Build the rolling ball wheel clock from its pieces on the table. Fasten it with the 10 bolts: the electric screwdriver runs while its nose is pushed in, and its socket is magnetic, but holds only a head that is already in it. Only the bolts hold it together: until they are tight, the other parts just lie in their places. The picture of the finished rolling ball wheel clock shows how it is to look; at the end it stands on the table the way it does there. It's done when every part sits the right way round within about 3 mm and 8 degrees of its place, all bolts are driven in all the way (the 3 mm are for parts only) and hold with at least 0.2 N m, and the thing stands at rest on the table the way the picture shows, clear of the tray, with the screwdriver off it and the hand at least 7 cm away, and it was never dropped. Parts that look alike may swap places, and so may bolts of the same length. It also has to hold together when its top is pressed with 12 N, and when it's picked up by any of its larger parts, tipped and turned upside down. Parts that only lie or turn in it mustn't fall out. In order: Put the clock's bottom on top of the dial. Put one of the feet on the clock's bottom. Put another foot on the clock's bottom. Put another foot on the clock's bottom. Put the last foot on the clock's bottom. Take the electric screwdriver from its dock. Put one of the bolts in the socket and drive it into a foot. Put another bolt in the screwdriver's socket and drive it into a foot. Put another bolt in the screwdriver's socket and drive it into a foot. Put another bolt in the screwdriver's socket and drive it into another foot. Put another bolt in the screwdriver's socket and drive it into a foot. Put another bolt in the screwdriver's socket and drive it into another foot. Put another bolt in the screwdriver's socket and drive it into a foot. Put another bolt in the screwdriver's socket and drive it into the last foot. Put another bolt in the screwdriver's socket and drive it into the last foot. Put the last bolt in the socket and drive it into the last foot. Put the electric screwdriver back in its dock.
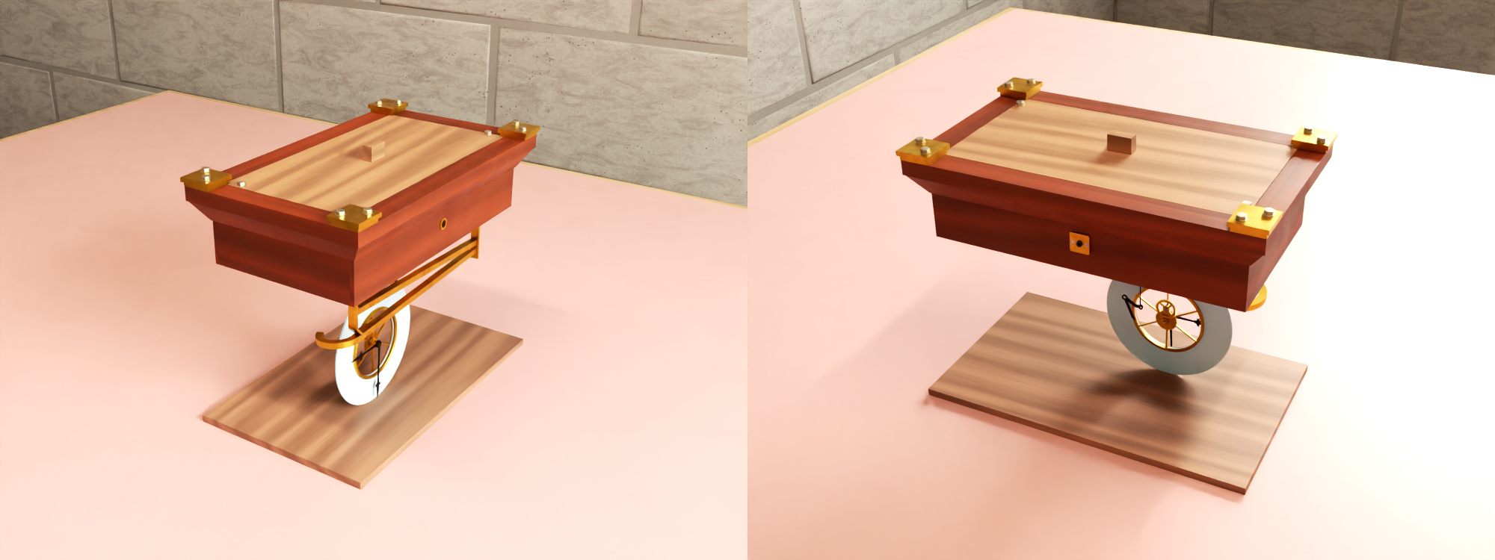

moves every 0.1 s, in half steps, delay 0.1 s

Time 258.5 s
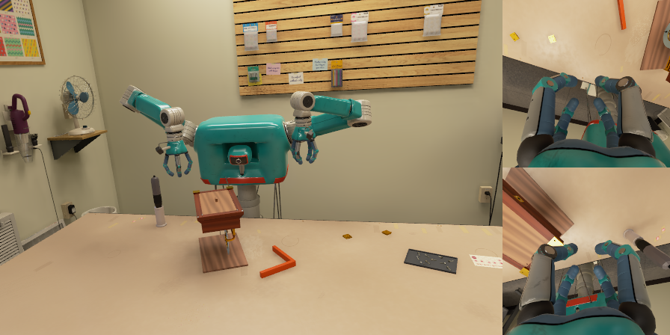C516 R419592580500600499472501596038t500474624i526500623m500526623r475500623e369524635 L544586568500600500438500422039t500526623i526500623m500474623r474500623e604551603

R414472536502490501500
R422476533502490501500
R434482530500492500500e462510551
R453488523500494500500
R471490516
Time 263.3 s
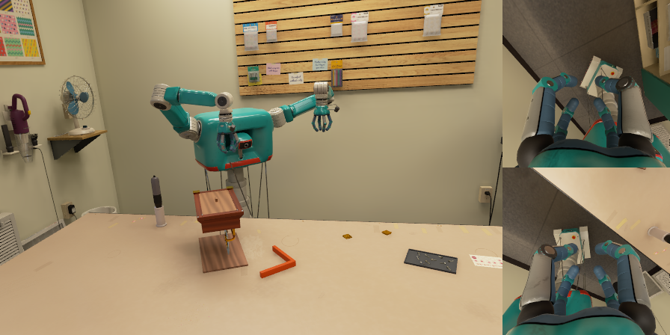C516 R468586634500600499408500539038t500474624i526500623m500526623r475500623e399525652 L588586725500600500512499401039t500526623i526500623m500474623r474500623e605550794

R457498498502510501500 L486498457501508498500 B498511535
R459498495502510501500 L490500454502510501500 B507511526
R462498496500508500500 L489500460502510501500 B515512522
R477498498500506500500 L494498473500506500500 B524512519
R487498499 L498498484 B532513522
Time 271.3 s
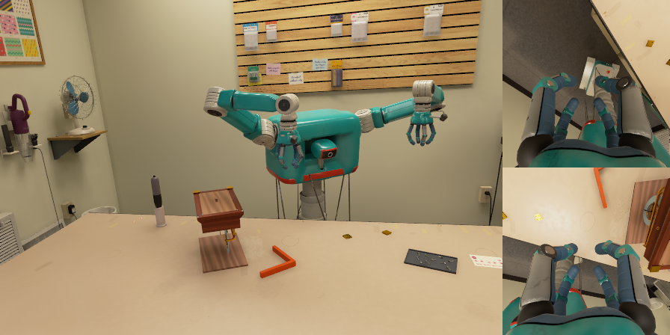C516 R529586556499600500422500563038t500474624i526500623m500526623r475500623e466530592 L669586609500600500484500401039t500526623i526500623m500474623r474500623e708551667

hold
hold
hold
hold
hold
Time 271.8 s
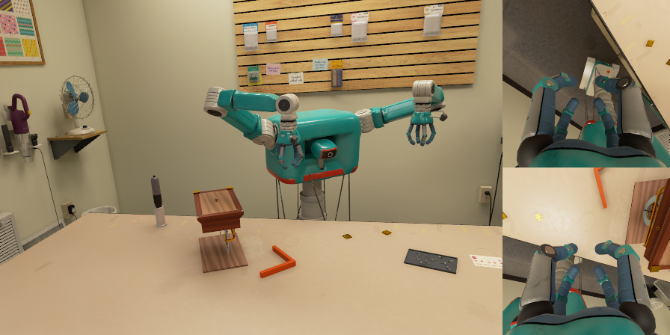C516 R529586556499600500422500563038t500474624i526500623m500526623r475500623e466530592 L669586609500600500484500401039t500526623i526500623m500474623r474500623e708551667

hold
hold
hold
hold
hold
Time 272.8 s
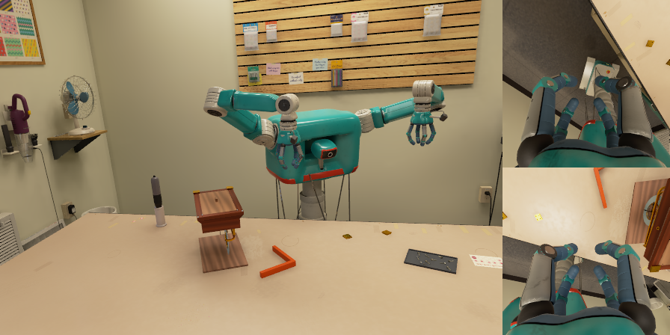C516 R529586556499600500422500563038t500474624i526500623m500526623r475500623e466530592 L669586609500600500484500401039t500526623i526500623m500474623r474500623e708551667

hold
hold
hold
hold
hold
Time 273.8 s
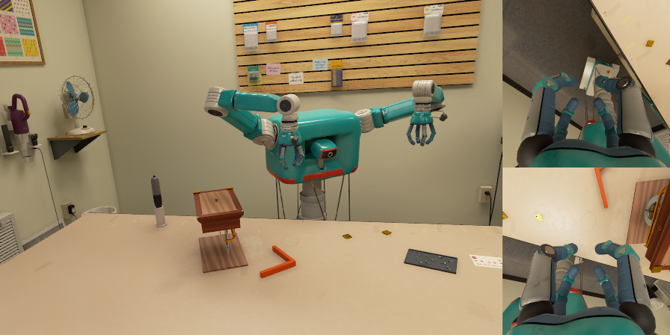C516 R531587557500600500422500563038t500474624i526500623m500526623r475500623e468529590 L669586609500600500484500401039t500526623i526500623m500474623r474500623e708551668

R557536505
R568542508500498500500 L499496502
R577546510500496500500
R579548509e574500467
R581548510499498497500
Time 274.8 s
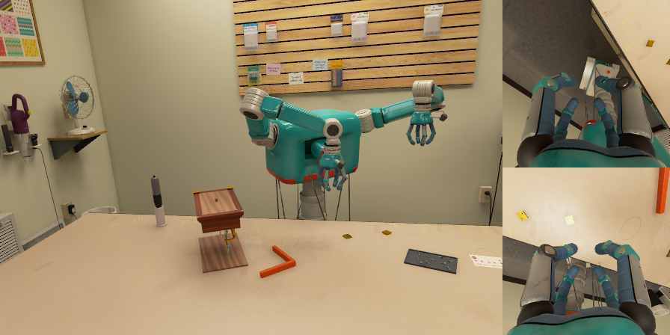C516 R572613561499600500419499559038t500474624i526500623m500526623r475500623e508535574 L669586609501600500484500401039t500526623i526500623m500474623r474500623e708551668

R575550509499496497500
R579546509
R579544509500498500500
R577546508500498500500
R576548507
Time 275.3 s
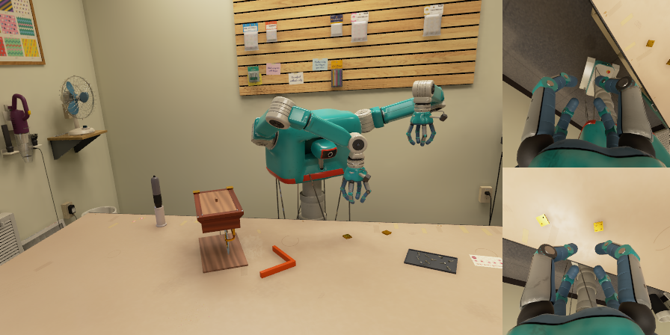C516 R594628564499600500418499557038t500474624i526500623m500526623r475500623e531546573 L669586609500600500484500401039t500526623i526500623m500474623r474500623e708551668

R576548507499496497500
R575548509
R569548507498498499500
R557546505498498499500
R540542503
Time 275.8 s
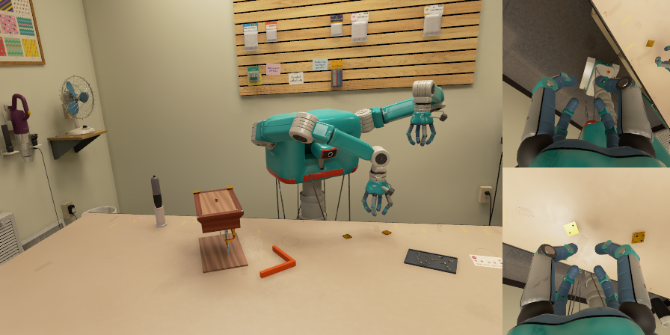C516 R614643565500600500416500555038t500474624i526500623m500526623r475500623e550562578 L669586609500600500484500401039t500526623i526500623m500474623r474500623e708551668

R522536501
R506526501
R500512500
hold
R499498502
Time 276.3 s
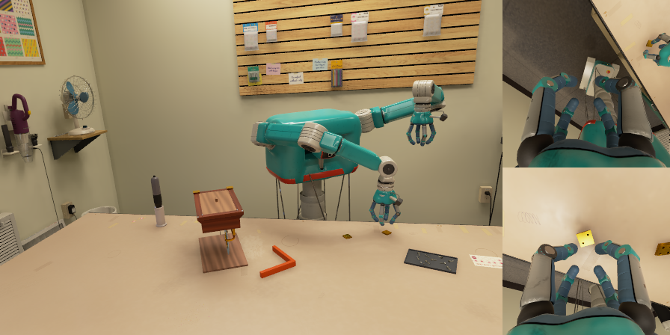C516 R618650565500600500416500554038t500474624i526500623m500526623r475500623e553567580 L669586609500600500484500401039t500526623i526500623m500474623r474500623e708551668

hold
hold
hold
hold
hold
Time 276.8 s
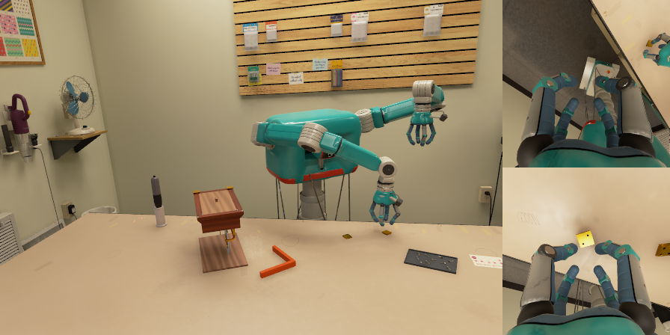C516 R618651565500600500416500554038t500474624i526500623m500526623r475500623e553567580 L669586609500600500484500401039t500526623i526500623m500474623r474500623e708551668

hold
hold
hold
hold
hold
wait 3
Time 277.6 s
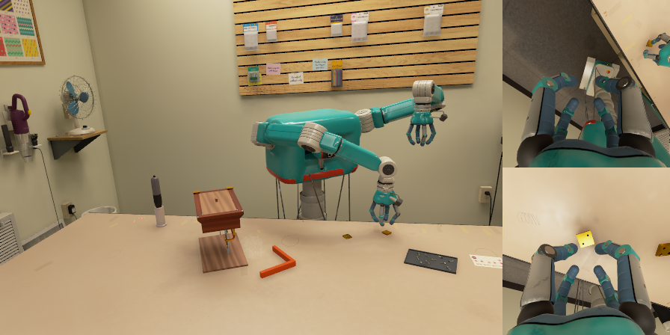C516 R618651565500600500416500554038t500474624i526500623m500526623r475500623e553567580 L669586609500600500484500401039t500526623i526500623m500474623r474500623e708551668

hold
hold
hold
hold
hold
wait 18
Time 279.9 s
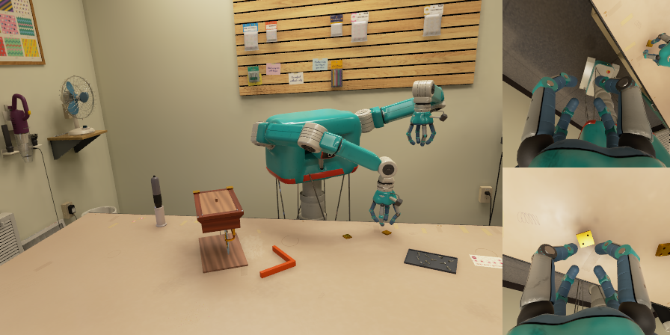C516 R618651565500600500416500554038t500474624i526500623m500526623r475500623e553567580 L669586609500600500484500401039t500526623i526500623m500474623r474500623e708551668

hold
hold
hold
hold
hold
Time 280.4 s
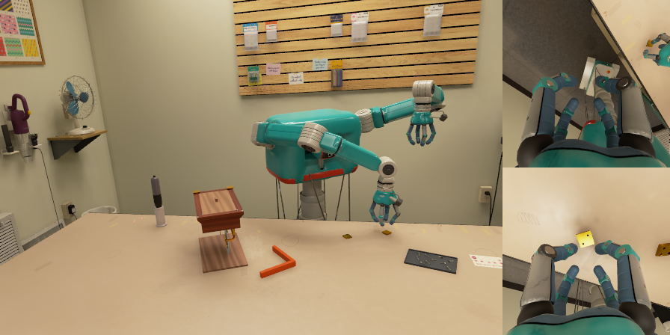C516 R618651565500600500416500554038t500474624i526500623m500526623r475500623e553567580 L669586609500600500484500401039t500526623i526500623m500474623r474500623e708551668

hold
hold
hold
hold
R500500500500506500500t500503499i498500499m500498499r503500499
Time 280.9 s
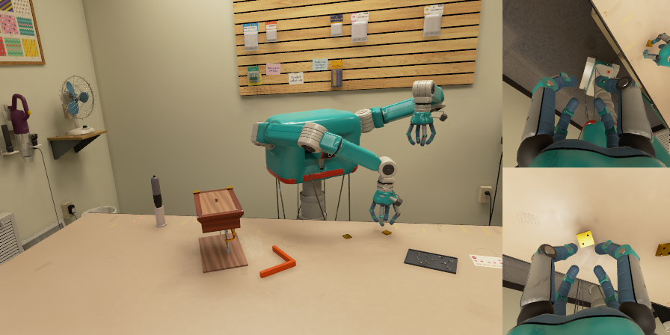C516 R618651565500600500416500554038t500474624i526500623m500526623r475500623e553567580 L669586609500600500484500401039t500526623i526500623m500474623r474500623e708551668

R499504497500516500500t500505498i495500498m500495498r506500498
R501508494500528500500i495500499
R504512486500542500500m500496499
R505514485500548500500t500501500
R503514488500546500500t500501500
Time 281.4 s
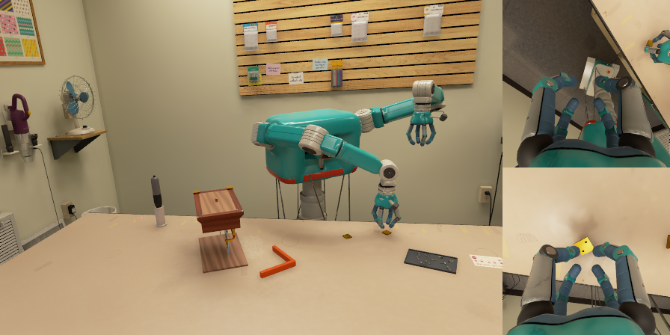C516 R619654563500600500436500577029t500479622i521500622m500521621r480500622e555571581 L669586609500600500484500401039t500526623i526500623m500474623r474500623e708551668

R501514492500534500500t500497502i502500502m500503502r496500502
R502516496500516500500
R500516500500506500500i502500501
R499512502t500499500i501500500
R499504502
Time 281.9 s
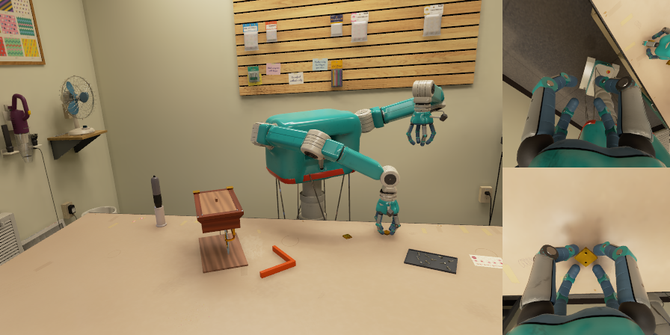C516 R619659561500600501450499587034t500476623i523500623m500524623r476500623e557575582 L669586609500600500484500401039t500526623i526500623m500474623r474500623e708551668

R500500500
Rt500509500i491500500m500492500r509500500
Rt500512500i488500500m500488500r512500500
Rt500512500i488500500m500488500r512500500
Rt500502498i495500497m500495497r507500496
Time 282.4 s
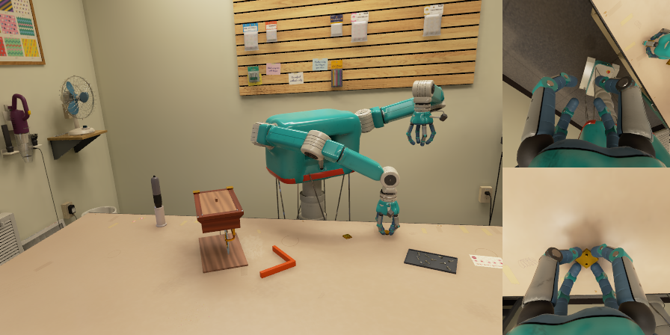C516 R620659561500600500450500587021t500484624i517500625m500518625r482500625e557576582 L669586610500600500484500401039t500526623i526500623m500474623r474500623e708551668

Rt500501497r504500496
hold
R497498501m500496498r503500498
hold
Ri497500499
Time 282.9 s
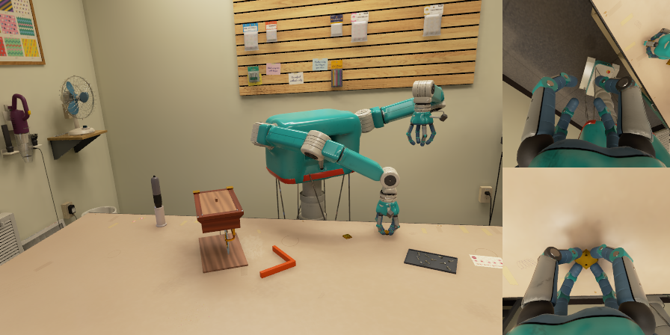C516 R619659561500600500450500587022t500482622i517500622m500518623r482500623e557576582 L669586609500600500484500401039t500526623i526500623m500474623r474500623e708551668

hold
hold
Rt500507497i490500495m501490495r509500496
Rt500512494i482500491m501482491r517500492
Rt500515492i478500487m501478487r522500488
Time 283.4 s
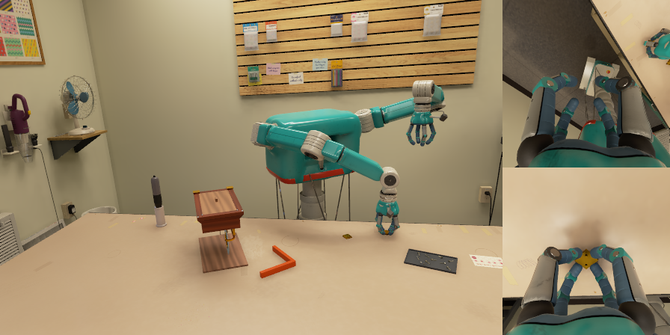C516 R619659561500600500450500587020t500484622i516500622m500517622r483500622e557576582 L669586609500600500484500401039t500526623i526500623m500474623r474500623e708551668

R499496502t500513493i481500489m501480488r520500489
R499498502t500508496i484500491m500484491r517500491
R500496500i483500490m500483490r518500489
R500492500t500509495i482500490m500482490r519500489
R499486502t500510494i481500489m500481489r520500488
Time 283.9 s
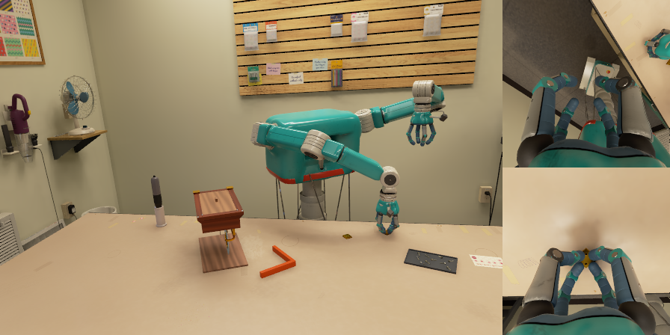C516 R619659561500600500450500587013t500488620i514500621m500514621r486500621e557575582 L669586609500600500484500401039t500526623i526500623m500474623r474500623e708551668

R499486502
hold
R499496502
hold
hold
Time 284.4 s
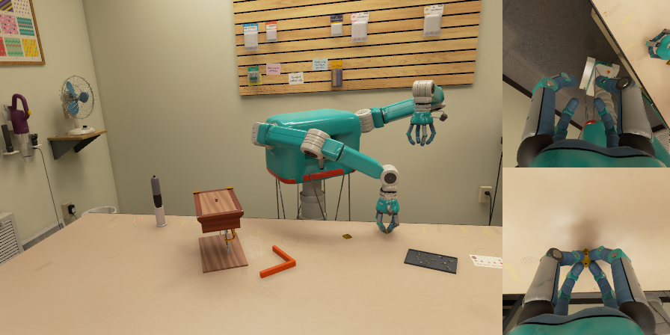C516 R619657561500600500450500587013t500488620i514500621m500514621r486500621e556574582 L669586609500600500484500401039t500526623i526500623m500474623r474500623e708551668

hold
hold
hold
hold
hold
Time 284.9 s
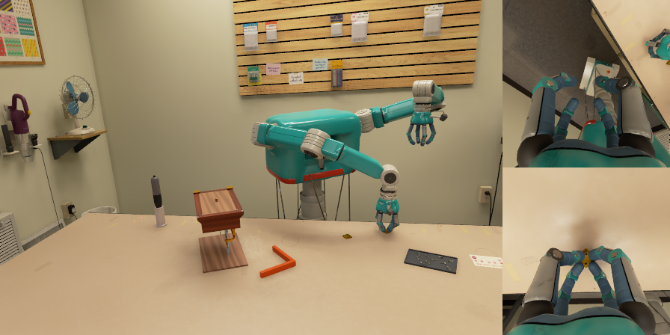C516 R619657561500600500450500587013t500488620i514500621m500514621r486500621e556574582 L669586609500600500484500401039t500526623i526500623m500474623r474500623e708551668

hold
hold
hold
hold
hold
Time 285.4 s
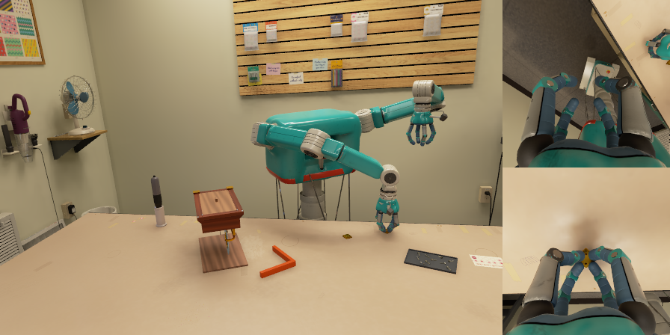C516 R619657561500600500450500587013t500488620i514500621m500514621r486500621e556574582 L669586609500600500484500401039t500526623i526500623m500474623r474500623e708551668

hold
hold
hold
hold
hold
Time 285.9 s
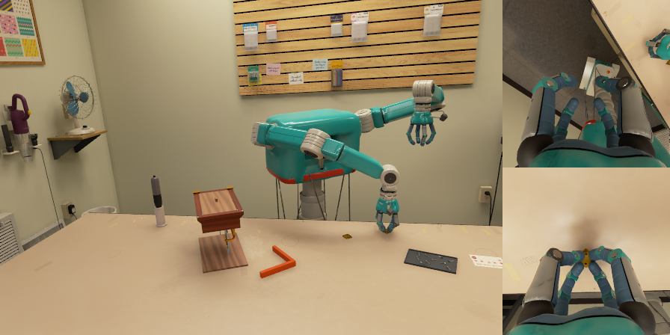C516 R619657561500600500450500587013t500488620i514500621m500514621r486500621e556574582 L669586609500600500484500401039t500526623i526500623m500474623r474500623e708551668

R499494502 L497492501
R499488502 L498486499499500502500
R499474502 L495482498498502510500
R499462502499500497500 L486482496496506518500
R496448505500502491500 L479484493494508528500
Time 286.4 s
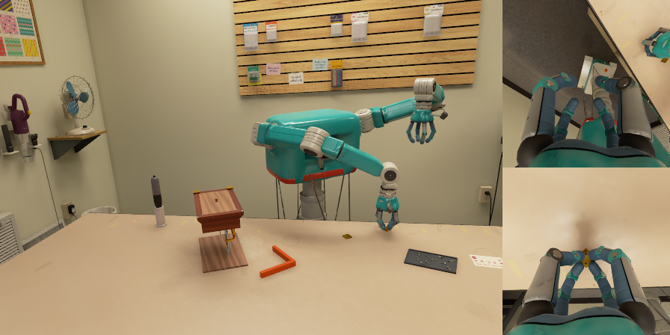C516 R619653561501600500450500587013t500488620i514500621m500514621r486500621e555570581 L667583608493600498482497402039t500526623i526500623m500474623r474500623e708551668

R490436509501502487500e464438482 L471486487493510536500
R483426508502500486500 L466492483492510542500e508524506
R480424506504498482500e443436479 L464500482491510546500
R480424506504500480500 L464504482490512548500
R485414504503500479500 L464494482486512546500
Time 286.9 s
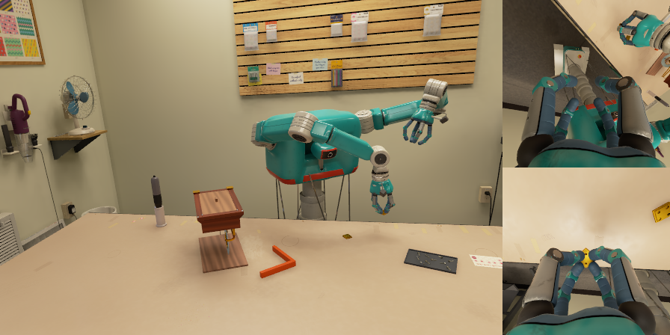C516 R616634562516599502451506587013t500488620i514500621m500514621r486500621e541553575 L658582603454589493477480405039t500526623i526500623m500474623r474500623e710558669

R483416508504500480500 L463496486486510546500
R482420507504500480500 L463500484485508544500
R481420505503500479500 L464502482484508546500
R479418504503500479500 L462500483484508546500e504546502
R480418506504500480500e437472499 L461498485484506546500
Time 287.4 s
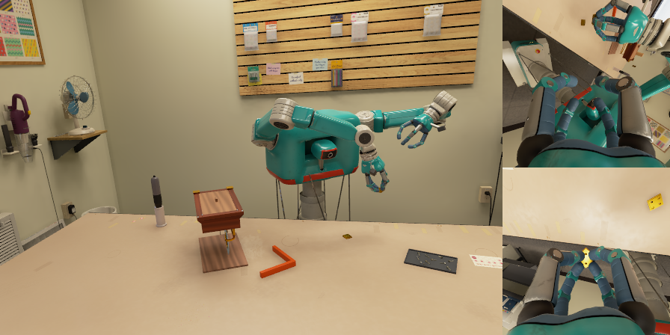C516 R611611564535593505453513587013t500488620i514500621m500514621r486500621e524540573 L647581598420559487482457411039t500526623i526500623m500474623r474500623e712570670

R482422505504500480500 L463498484482506545500e500558496
R485426504504500480500 L464502482482506547500
R487414505503500479500 L464496482482504547500
R483418510503500479500 L461500485482502547500
R481422509503500479500 L459498484481502544500
